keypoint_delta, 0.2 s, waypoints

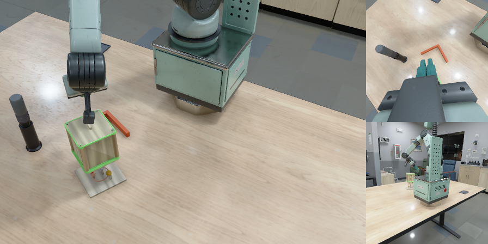R -247 644 775, -25 75 62, 92 0 38, 6. Camera 893, 1 70 72, 100 -1 0

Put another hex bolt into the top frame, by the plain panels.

R519484452476491493461491495
